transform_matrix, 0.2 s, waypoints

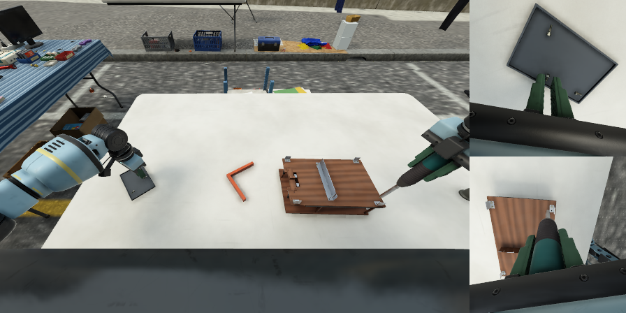R 387 -470 264, 0 -1 -100, -96 -27 0, 33. L 517 379 40, 0 0 -100, 52 86 0, 11. Base. Camera 153 0 614, 62 0 -78, 0 -100 0
right matrix: 0.267 -0.964 0.004 0.387 -0.964 -0.267 -0.013 -0.470 0.014 -0.001 -1.000 0.264; gripper: 0.033
left matrix: -0.855 0.518 -0.001 0.517 0.518 0.855 -0.004 0.379 -0.001 -0.004 -1.000 0.040; gripper: 0.011
base: 0.000 0.000 0.000

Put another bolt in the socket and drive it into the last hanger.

right matrix: 0.266 -0.964 0.010 0.389 -0.964 -0.266 -0.010 -0.467 0.012 -0.007 -1.000 0.261; gripper: 0.000
left matrix: -0.855 0.518 -0.001 0.517 0.518 0.855 -0.004 0.379 -0.002 -0.004 -1.000 0.041
